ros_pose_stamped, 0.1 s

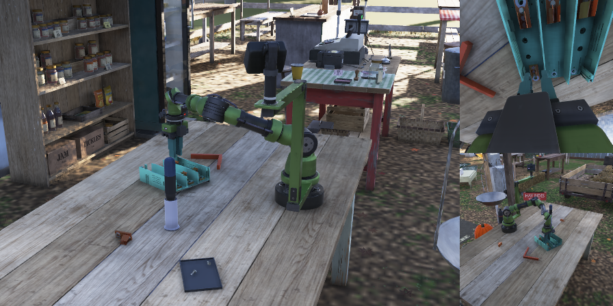R 502 -68 90, 0 1 -100, 37 93 1, 22. Camera -346 1702 771, 32 -89 -33, -94 -34 1
pose: {position: {x: 0.5015, y: -0.0680, z: 0.0904}, orientation: {x: 0.188, y: 0.982, z: 0.003, w: 0.001}}
gripper: {position: 0.0216}

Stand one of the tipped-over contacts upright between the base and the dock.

pose: {position: {x: 0.4953, y: -0.0291, z: 0.1054}, orientation: {x: 0.128, y: 0.992, z: 0.004, w: 0.001}}
gripper: {position: 0.0616}
